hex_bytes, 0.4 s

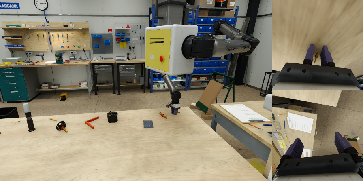R 645 84 1309, 0 100 0, -45 0 89, 94. L 359 676 1354, 0 100 0, -41 0 91, 24. Base. Camera 689, 0 32 95, 100 1 0

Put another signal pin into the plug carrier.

800800800800800800000800800800800800800FFF800800800
